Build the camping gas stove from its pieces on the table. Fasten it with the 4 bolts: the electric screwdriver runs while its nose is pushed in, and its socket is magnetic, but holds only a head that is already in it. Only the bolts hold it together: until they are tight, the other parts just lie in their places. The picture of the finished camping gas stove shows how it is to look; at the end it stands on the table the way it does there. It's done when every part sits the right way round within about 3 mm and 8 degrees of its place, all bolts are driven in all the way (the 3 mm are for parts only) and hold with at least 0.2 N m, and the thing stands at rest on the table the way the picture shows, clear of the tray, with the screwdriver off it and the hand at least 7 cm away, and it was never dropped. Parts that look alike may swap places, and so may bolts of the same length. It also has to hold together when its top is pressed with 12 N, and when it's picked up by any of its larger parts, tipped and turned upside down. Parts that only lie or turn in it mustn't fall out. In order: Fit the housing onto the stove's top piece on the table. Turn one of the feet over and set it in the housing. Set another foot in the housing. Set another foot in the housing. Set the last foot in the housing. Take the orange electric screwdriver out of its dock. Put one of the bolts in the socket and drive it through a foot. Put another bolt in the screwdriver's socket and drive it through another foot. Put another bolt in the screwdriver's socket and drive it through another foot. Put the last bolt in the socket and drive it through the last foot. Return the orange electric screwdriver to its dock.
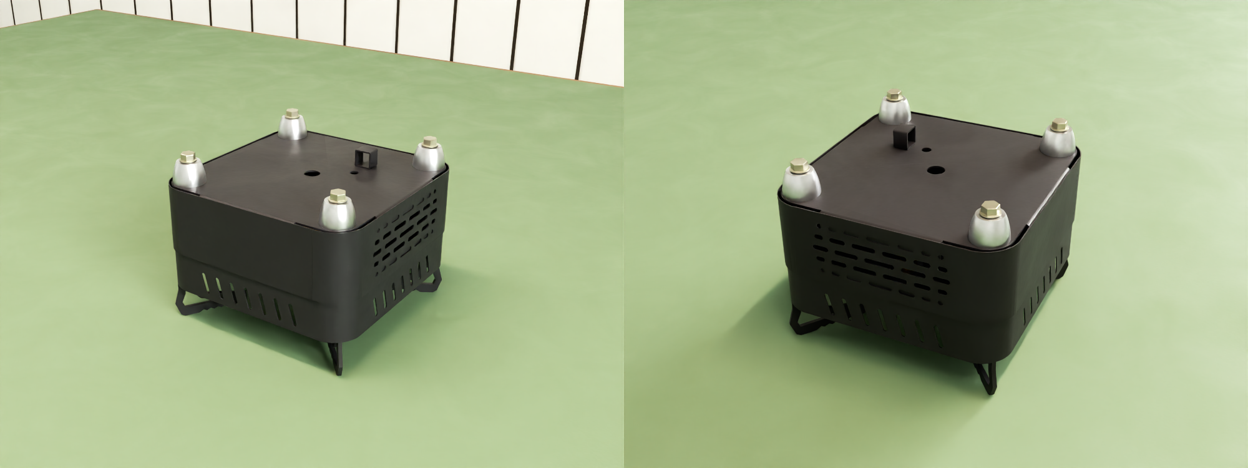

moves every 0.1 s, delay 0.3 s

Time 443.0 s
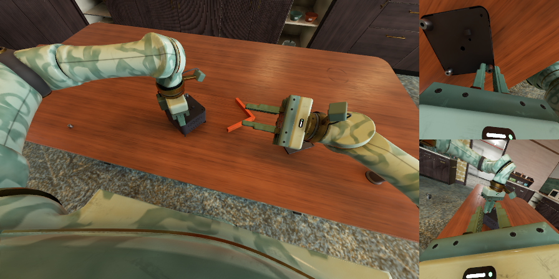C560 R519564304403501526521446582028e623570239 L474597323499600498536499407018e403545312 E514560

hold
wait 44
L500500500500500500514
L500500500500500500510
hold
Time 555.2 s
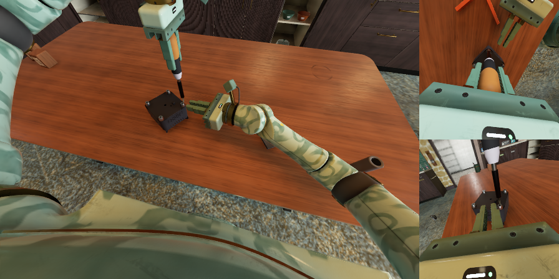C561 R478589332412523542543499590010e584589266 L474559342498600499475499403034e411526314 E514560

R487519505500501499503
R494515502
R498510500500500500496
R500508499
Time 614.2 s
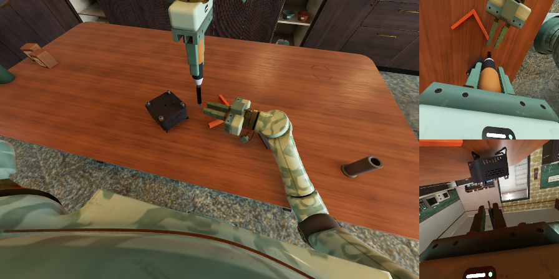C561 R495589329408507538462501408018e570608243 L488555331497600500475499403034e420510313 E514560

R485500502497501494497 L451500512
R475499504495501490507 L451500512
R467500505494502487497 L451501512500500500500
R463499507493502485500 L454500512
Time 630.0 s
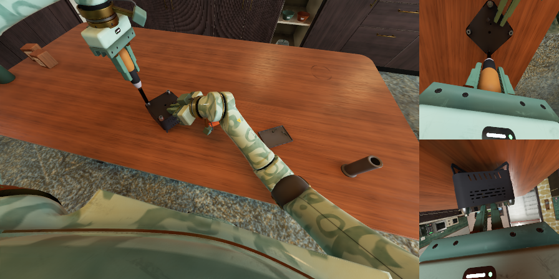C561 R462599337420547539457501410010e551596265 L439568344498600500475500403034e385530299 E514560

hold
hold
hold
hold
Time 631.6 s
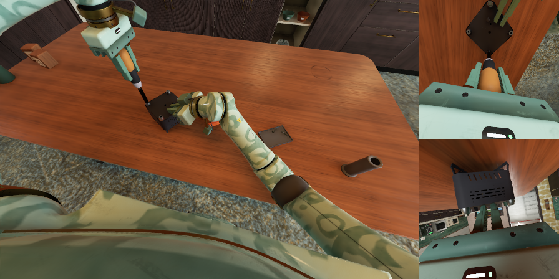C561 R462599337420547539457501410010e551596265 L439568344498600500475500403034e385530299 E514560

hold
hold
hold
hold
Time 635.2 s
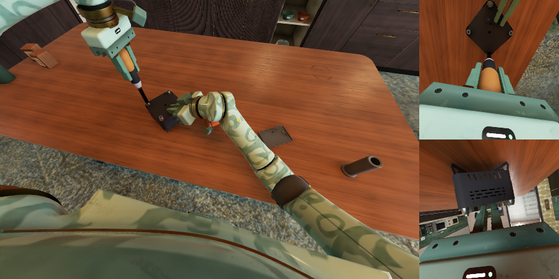C561 R462599337420547539457501410010e551596265 L439568344498600500475500403034e385530299 E514560

hold
hold
hold
hold
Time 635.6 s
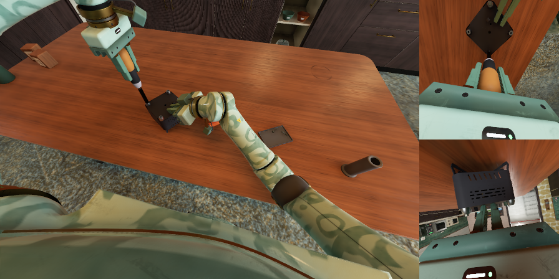C561 R462599337420547539457501410010e551596265 L439568344498600500475500403034e385530299 E514560

hold
hold
L499503500
L499501500
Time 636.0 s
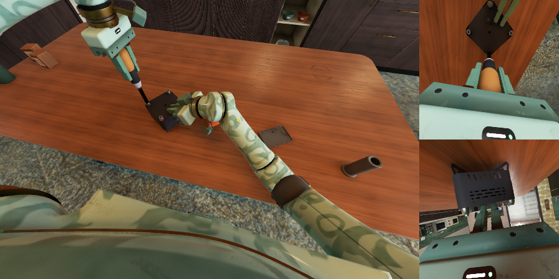C561 R462599337420547539457501410010e551596265 L439568344498600500475500403034e385530299 E514560

L500499500
L500498500
L500497500
L500494500
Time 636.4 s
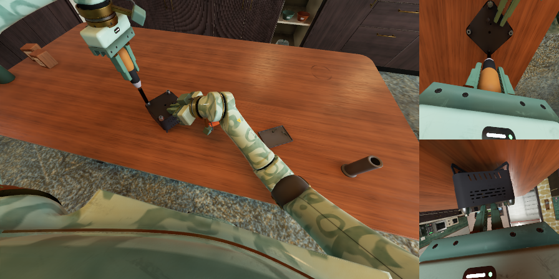C561 R462599337420547538457501410010e551596265 L439568344498600500475500403034e385530298 E514560

L500487500
L500482501
R500504499 L500483501
R500501499 L499487501
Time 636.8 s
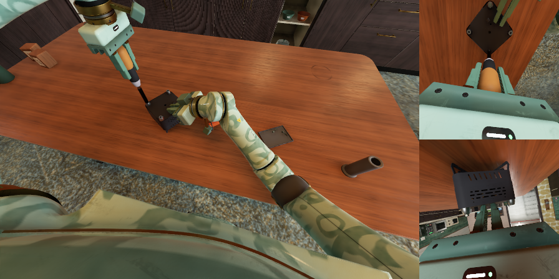C561 R462599336420547538457501410010e551596264 L439566343498600500475499403034e386528298 E514560

R501492499 L500492500
R504484499500499497500
R517485497506494491500
R531493495512488484500
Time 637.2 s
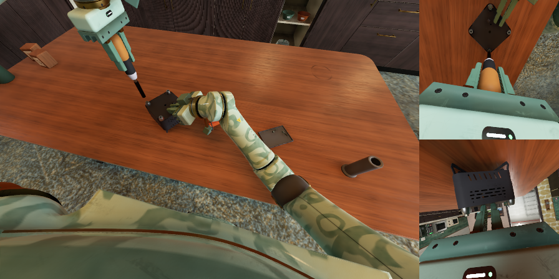C561 R462599336421548538457500410010e552596265 L439560344498600500475499403034e387526299 E514560

R540501494515484480500
R543506494516481478500
R544509493516479478500
R544508494515478478500
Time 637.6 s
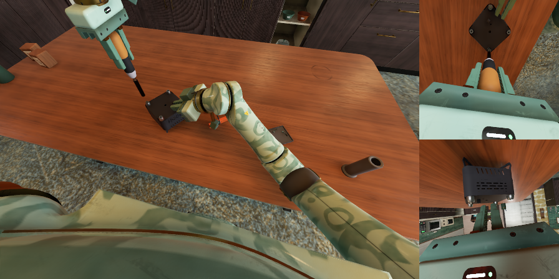C561 R471594335425556536468517407010e563590271 L440559344498600500475499403034e387526299 E514560

R545508494514478479500 L500499499
R545507494513477479500
R546506493512475480500
R546505493511474480500
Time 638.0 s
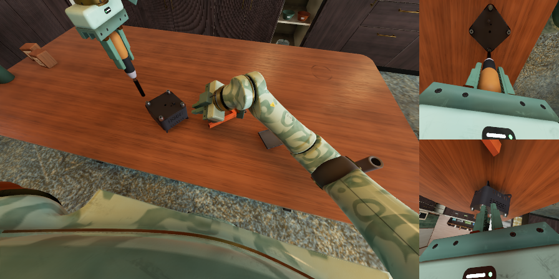C561 R489597333435570530505543410010e581581275 L439560344498600500475499403034e387526298 E514560

R546505492510474481500
R545505492509473481500
R545507493508472482500
R545507494507471482500
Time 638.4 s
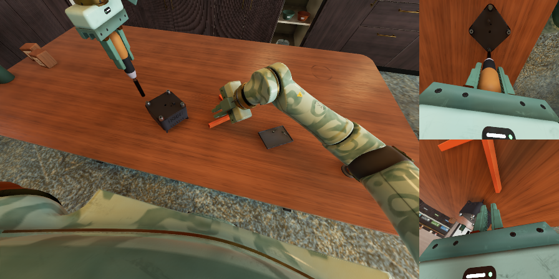C561 R508600331448582523548550428010e595569275 L439560344498600500475499403034e387526298 E514560

R545507493506471483500
R545506492505471484500
R545505492503471484500
R545504493502470485500
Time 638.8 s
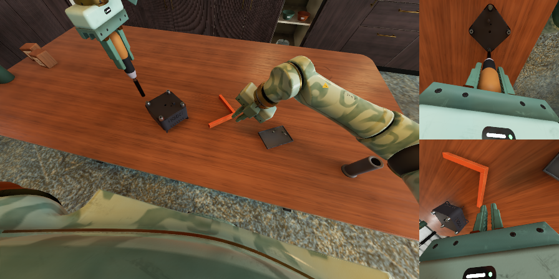C561 R525603329461591516579542456010e602561274 L439560344498600500475499403034e387526298 E514560

R545505494501469486500
R545505494500469486500
R545505493499469487500
R544504493498469488500
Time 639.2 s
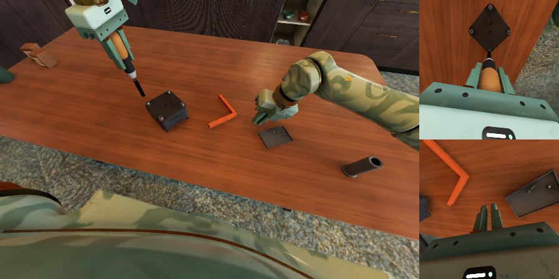C561 R546605326479597508598521502010e611550270 L439560344498600500475499403034e386526298 E514560

R542504493497470489500
R538504493496473490500
R528503494496480492500
R519502496497487495500
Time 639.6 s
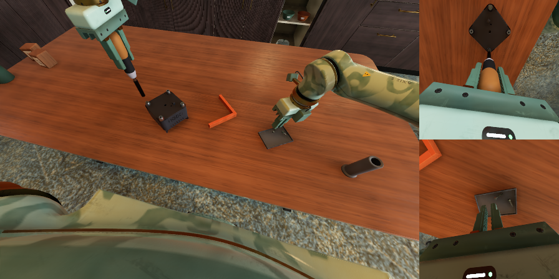C561 R565608324495600501589504545010e615542268 L439560344498600500475499403034e387526298 E514560

R510501498499493498500
hold
hold
hold
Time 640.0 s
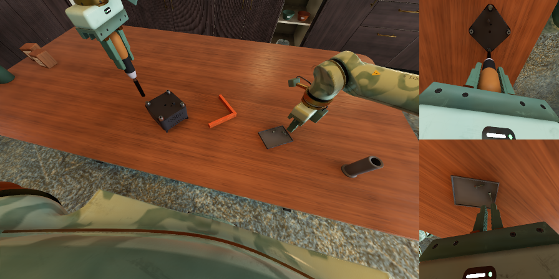C561 R575609322505600496574499567010e616539267 L439560344498600500475499403034e387526298 E514560

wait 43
R499504501
R498512502500501499500
R497518502
R496520502500501500500
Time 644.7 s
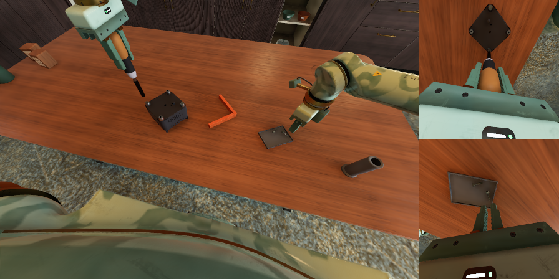C561 R576609322505600496574499567010e616540267 L439560344498600500475499403034e387526298 E514560

R497518501
R499513500
R499507499
R498502498
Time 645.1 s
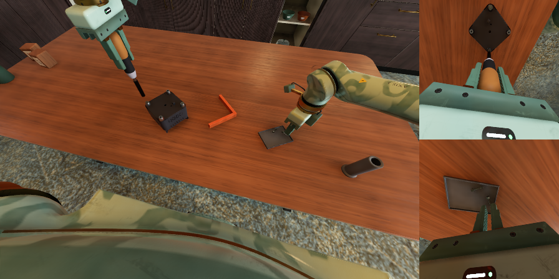C561 R574617323505600496575499566010e614544269 L439560344498600500475499403034e387526298 E514560

R498500497
R498500497
R499501498
R500502499
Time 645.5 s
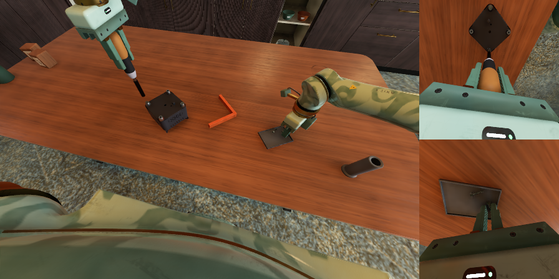C561 R574620323505600496575499566010e614545269 L439560344498600500475499403034e387526298 E514560

R500502499
hold
hold
R500499499500500500490
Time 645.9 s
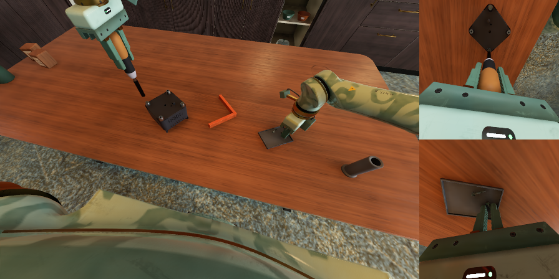C561 R573620322505600496575499566010e614546269 L439560344498600500475499403034e387526298 E514560

hold
hold
hold
hold
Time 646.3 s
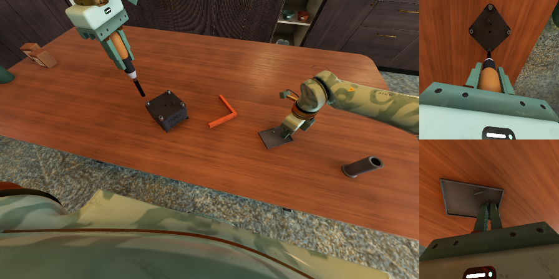C561 R573621322505600496575499566003e614546269 L439560344498600500475499403034e387526298 E514560

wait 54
R500498500 L502498499
R499492500 L508497498
R495484500501499503500 L518496496
R484477501504497509500 L530494492
R470475503508495516500 L540493490
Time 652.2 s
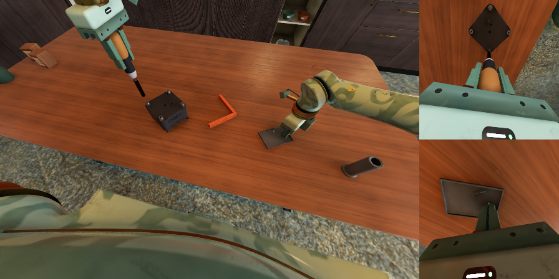C561 R573620322505600496575499566003e614546269 L440560344498600500475499403034e387526299 E514560

R456479504511493522500 L546492488
R446483505514492526500 L549492487
R443484505515492527500 L550492487
R443483505516492528500 L550492487
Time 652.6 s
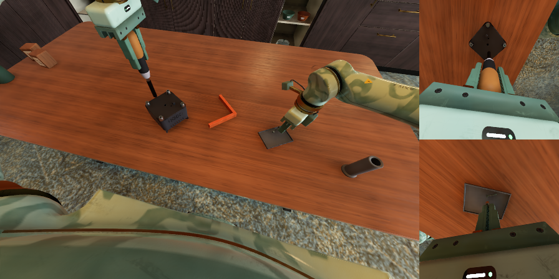C561 R564611323490599503571505570003e616544266 L454558341498600500475499403034e393523303 E514560

R444482505518493528500 L550491488
R446482505519494527500 L550490490
R446481504519494527500 L546490490500500499500
R446481504520494527500 L540492491
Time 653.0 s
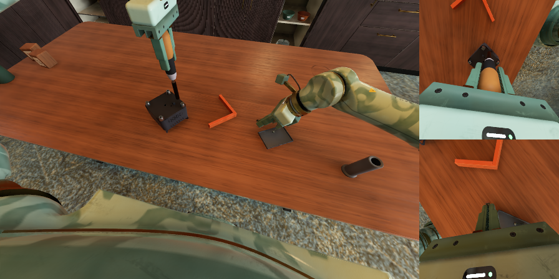C561 R538604326448583522556514581003e617556261 L477554336497600500475499403034e411516312 E514560

R445481504520495526500 L530494493
R446481504520496525500 L520496495
R450482504520497524500 L509497498
R457484503518499521500
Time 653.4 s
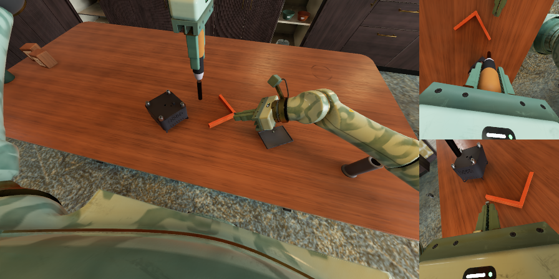C561 R518597327423555533546511588003e614567259 L493552333498600500475499403034e423512315 E514560

R469488502513500516500
R480492502509501511500
R490496501
hold
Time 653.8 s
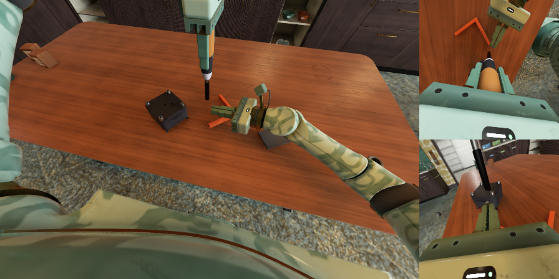C561 R499590329410519539540501592003e603584257 L497551332498600500475499403034e428511315 E514560

R500499499
hold
hold
hold
hold
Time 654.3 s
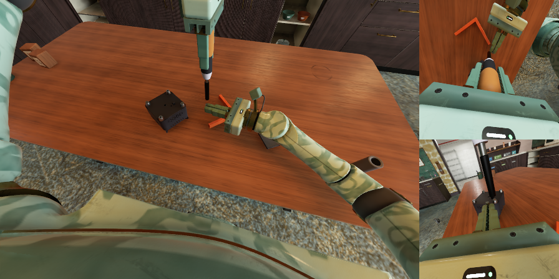C561 R495588329409511541541499591003e597590256 L496551332498600500475499403034e428511316 E514560

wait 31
L500499498
L499500493
L499501487
L499502488
L500503494
L500504499
L500504500
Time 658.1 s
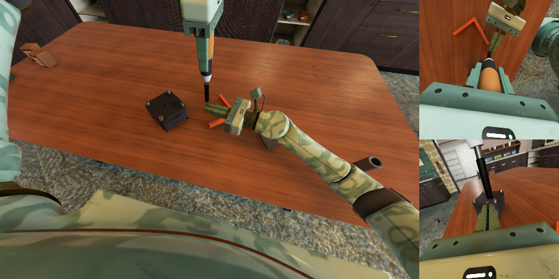C561 R495588329409511541541499591003e597589256 L496552329498600500475499403034e427511315 E514560

L500503500
L500503499
L500505499
L500506499
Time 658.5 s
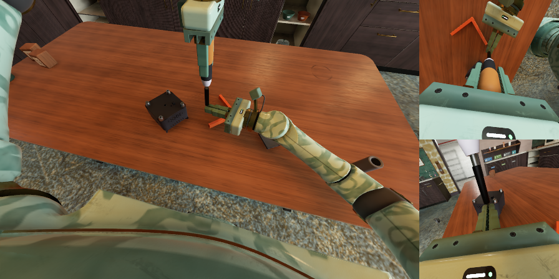C561 R495589329409511541541499591003e597589256 L496554328498600500475499403034e426512316 E514560

hold
hold
L500500499
L500498499
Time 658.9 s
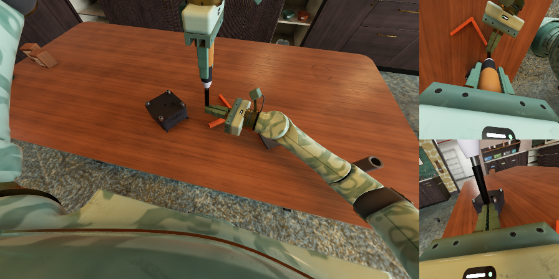C561 R496589329409512541541499591003e597589256 L496555328498600499475499403034e426512316 E514560

L500497499
hold
hold
hold
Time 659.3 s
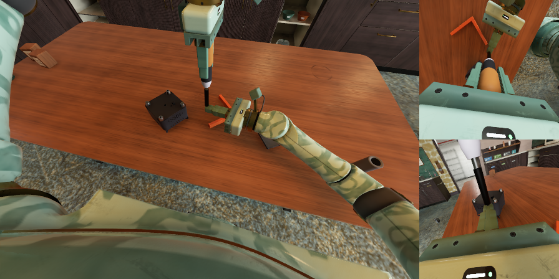C561 R496589329409511541541499591000e597589256 L496555328498600500475500403034e426512316 E514560

hold
hold
hold
L500498499
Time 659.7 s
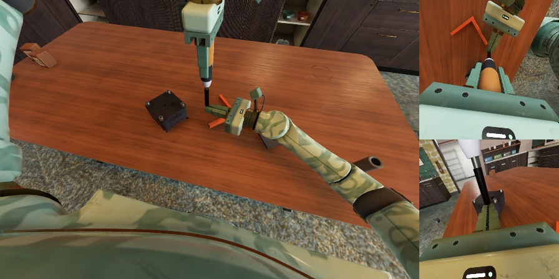C561 R496588329409511541541499591003e597589256 L496554328498600500475500403034e426512316 E514560

L500497499
L500497499
hold
hold
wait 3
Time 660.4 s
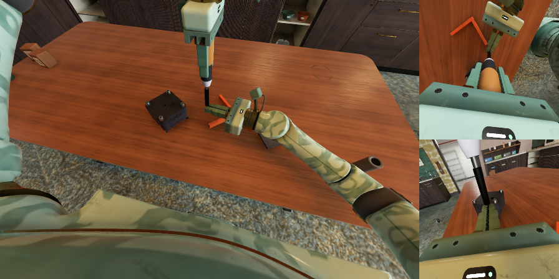C561 R495588329409511541541499591003e597590256 L496554328498600500475499403034e426512316 E514560

hold
L500498499
L500497499
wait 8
L500498500
hold
hold
hold
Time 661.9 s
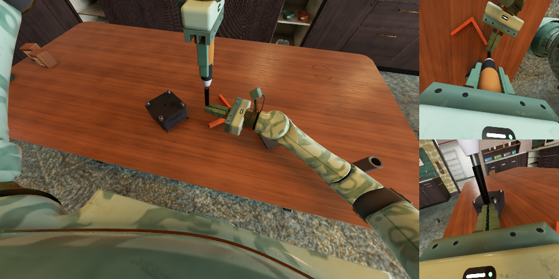C561 R495588329409511541541499591003e597589256 L497553328498600500475499403034e427511316 E514560

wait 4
L500498499
L500494501
L501491504
L502492507
L502495509
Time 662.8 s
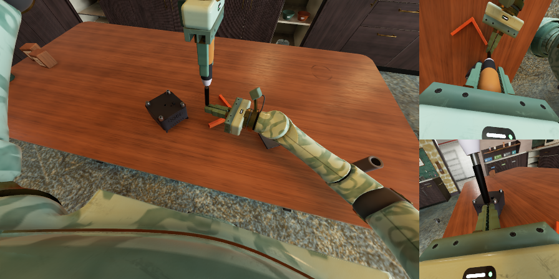C561 R495588329409511541541499591003e597590256 L497553329498600500475499403034e427511315 E514560

hold
hold
L500499499
hold
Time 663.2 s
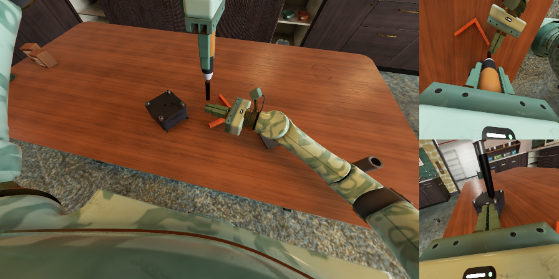C561 R495588329409511541541499591003e597590256 L497551332498600499475499403034e428510315 E514560

hold
L500498499
hold
hold
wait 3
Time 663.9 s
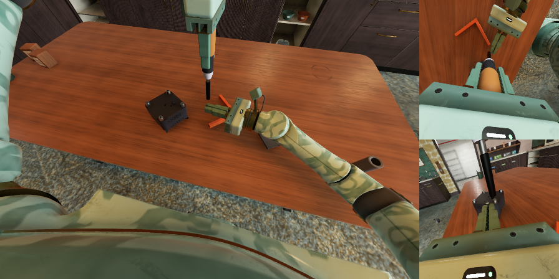C561 R495588329409511541541499591003e597589256 L497551332498600500475499403034e428510315 E514560

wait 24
L500499498
L498503492
L497506487
L498506490e496507502
Re501499501 L499505497
L500505500
L500504499
